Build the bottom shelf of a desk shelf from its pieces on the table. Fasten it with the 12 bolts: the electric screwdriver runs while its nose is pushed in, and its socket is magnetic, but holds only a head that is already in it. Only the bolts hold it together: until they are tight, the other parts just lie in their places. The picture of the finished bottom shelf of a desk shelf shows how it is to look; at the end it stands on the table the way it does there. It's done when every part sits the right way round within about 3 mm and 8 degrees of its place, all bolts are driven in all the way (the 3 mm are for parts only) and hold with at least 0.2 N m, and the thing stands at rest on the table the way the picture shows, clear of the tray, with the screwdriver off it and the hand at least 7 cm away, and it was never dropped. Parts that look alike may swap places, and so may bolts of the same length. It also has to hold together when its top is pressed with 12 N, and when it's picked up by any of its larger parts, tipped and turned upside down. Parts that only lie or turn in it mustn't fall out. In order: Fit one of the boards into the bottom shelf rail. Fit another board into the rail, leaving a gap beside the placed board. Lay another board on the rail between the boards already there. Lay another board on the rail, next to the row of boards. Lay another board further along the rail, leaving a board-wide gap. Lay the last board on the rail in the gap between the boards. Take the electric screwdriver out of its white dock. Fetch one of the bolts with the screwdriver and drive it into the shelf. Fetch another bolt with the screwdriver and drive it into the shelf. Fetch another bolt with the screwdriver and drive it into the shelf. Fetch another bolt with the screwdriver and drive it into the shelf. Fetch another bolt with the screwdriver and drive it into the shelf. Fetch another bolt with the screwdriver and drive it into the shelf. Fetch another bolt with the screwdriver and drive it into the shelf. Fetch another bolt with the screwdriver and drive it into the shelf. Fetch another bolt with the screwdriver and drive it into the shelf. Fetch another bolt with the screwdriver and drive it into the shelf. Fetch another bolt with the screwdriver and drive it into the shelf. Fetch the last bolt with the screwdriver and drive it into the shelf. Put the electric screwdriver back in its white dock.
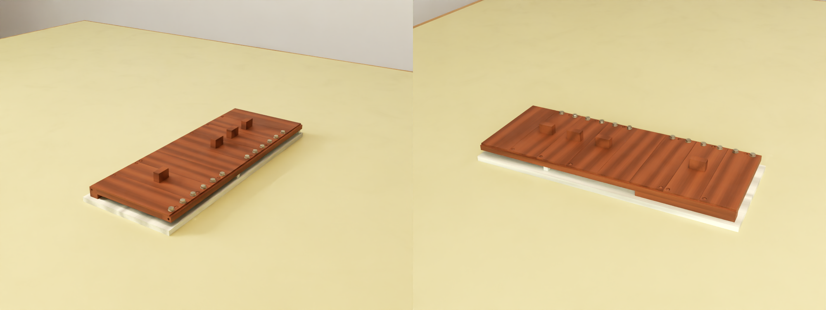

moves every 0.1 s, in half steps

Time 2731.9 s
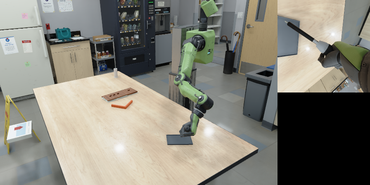C523 R545659488408540504525564427000t535564603i520538567m506537566r490535560e566618572

R529482449475474497500
R530484454475474497500m499510493
R531486455475472497500
R534486459476472496500
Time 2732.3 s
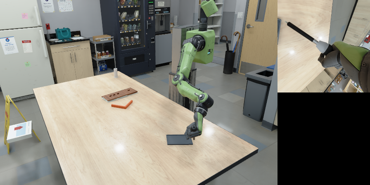C523 R550656477411540479540549423000t535564603i520538567m505537566r490535560e563619573

R536484462478470497500
R537484466478470497500
R538486471478470497500
R539488475479470496500
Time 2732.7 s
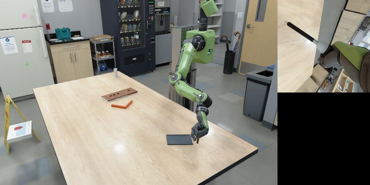C523 R557652469419536455557536426000t535564603i520538567m505537566r490535560e559619576

R541488478479468496500
R542490482482468496500
R541490488482468496500
R544490494482468496500
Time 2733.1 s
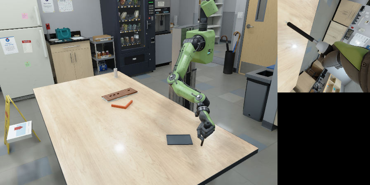C523 R566649464432530433574525437000t535564603i520538567m505537566r490535560e555619578

R543492500484468495500
R544492504484468495500
R543492507485466497500
R541490511486466495500
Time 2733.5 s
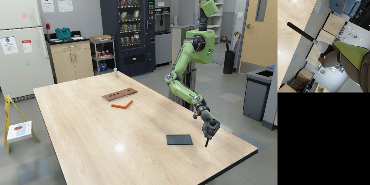C523 R576647463452523415587517454000t535564603i520538567m505537566r490535560e551619580

R541488516488466494500
R540486519488466494500
R540486522488466494500
R538484526488464494500
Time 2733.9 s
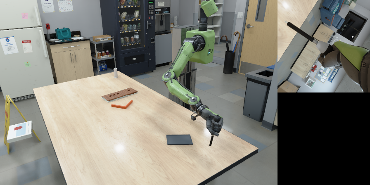C523 R585644465475515405597510476000t535564603i520538567m505537566r490535560e547617582

R536482527491464495500m501510492
R536478530491466495500
R535476531491466495500
R531478529492470493500r499509494
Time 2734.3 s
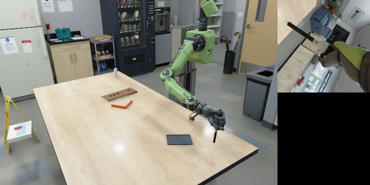C523 R594640471500508400600505501000t535564603i520538567m506537566r490535560e543614583

R521480524494476495500m500510493
R514486517496484498500
R506494508499492498500
R502496503
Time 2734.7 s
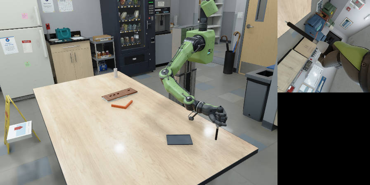C523 R598637474513505401599503513000t535564603i520538567m506537566r490535560e541613584

hold
R500498503501500502500m499510493
hold
Rr500509494
R500498500i500507491
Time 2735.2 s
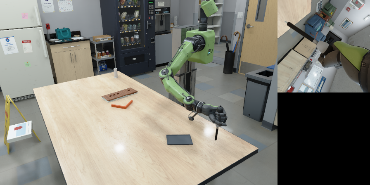C523 R598637474513505401599504513000t535564603i520538567m505537566r490536560e541612584

R500498500503500500500
B500500499
R497498500 B500500495
R486498495501502502500 B500500488
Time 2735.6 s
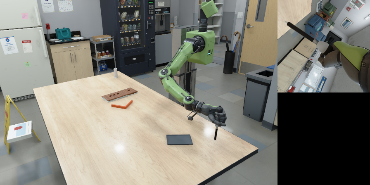C523 R596637474512505401599504512000t535564603i520538567m505537566r491536560e540612583

R471502492 B500500480
R461502489503502500500 B500500473
R457504490503504500500 B500500466
R455504492504504502500m500510493r499509493 B500500459
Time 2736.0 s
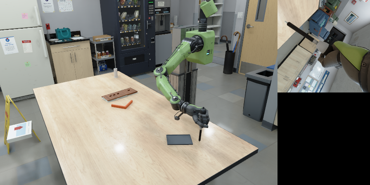C523 R571638474501507400600504501000t535564603i520538567m505537566r491536560e533611589

R457504493i501506491 B500500453
R458504495503502500500 B500500447
R458504498503504500500 B500500442
R458502502m501510492 B500500436
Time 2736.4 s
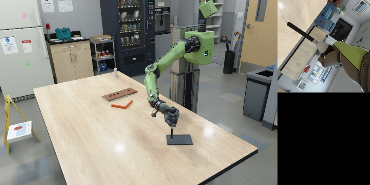C523 R529640483483508402599505484000t535564603i520538567m505537566r490535560e519609601

R462502507500504500500 B500500431
R465504507 B500500427
R466502506m500510493 B500500423
R471502508503502500500 B500500420
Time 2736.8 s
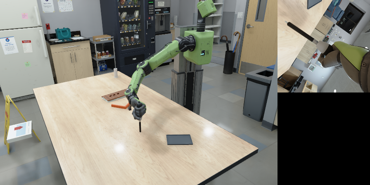C523 R482641508461508408592505461000t535564603i520538567m506537566r490535559e505609622

R475500510 B500500417
R480496510500502500500 B500500415
R486500511 B500500413
R490500510500502500500 B500500413
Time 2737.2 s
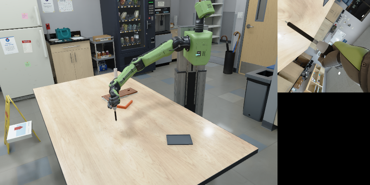C523 R440641549439508421579505439000t535564603i520538567m506537566r490535559e494608650

R493500508 B500500413
Rm499510493r499509494 B500500413
B500500414
R503496498 B500500414
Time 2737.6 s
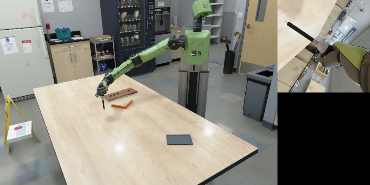C523 R412641597421508440561505421000t535564603i520538567m505537566r490535560e491608680

R505496496 B500500416
R508496491 B500500420
R512496483 B500500424
R514494476 B500500428
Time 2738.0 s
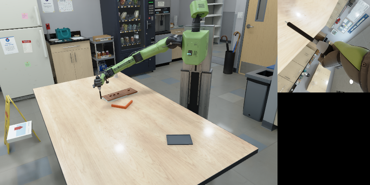C523 R399641643409508459541505409000t535564603i520538567m505537566r490535559e494608709

R516494475500498500500 B500500432
R515494473 B500500437
R515494471502498499500 B500500442
R515492468502498499500m500510494 B500500447
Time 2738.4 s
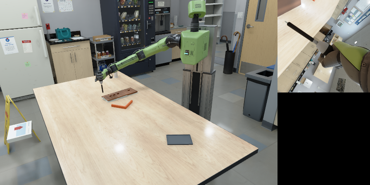C523 R398640676403508475525505403000t535564603i520538567m505537566r490535559e502609731

R516492465500496500500 B500500454
R515494461 B500500461
R515494458 B500500468
R517492456500496500500i501507492 B500500474
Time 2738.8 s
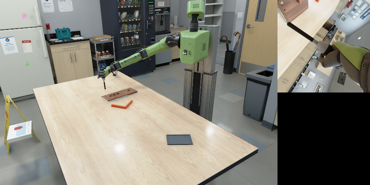C523 R401639690402507484517505402000t535564603i520538567m505537566r490535559e510610743

R518490458 B500500481
R518492458497496500500 B500500489
R517492456497496500500
R516492459498496501500
